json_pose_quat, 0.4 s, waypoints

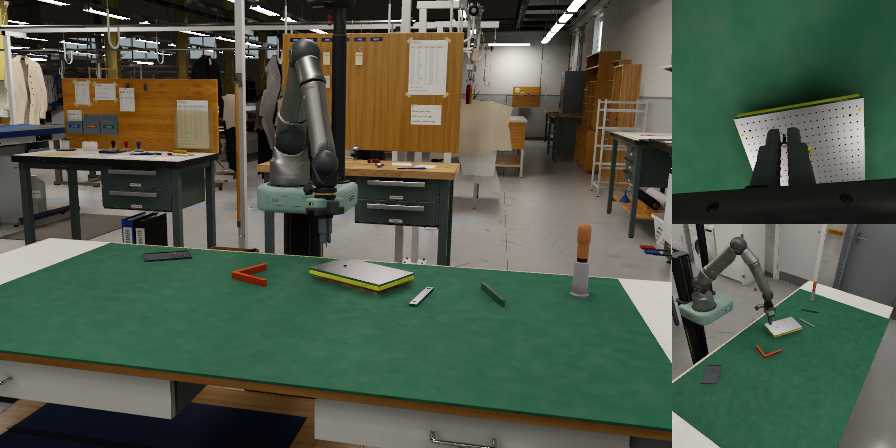R 442 239 105, 10 4 -99, -83 56 -6, 6. Base. Camera 2292 728 532, -95 -24 -20, -24 97 1
{"arm": {"position": [0.442, 0.239, 0.105], "rotation": [0.056, -0.469, 0.882, -0.006], "gripper": 0.006}, "base": [0.000, 0.000, 0.000]}

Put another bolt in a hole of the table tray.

{"arm": {"position": [0.452, 0.292, 0.083], "rotation": [0.096, -0.449, 0.887, 0.046], "gripper": 0.000}}
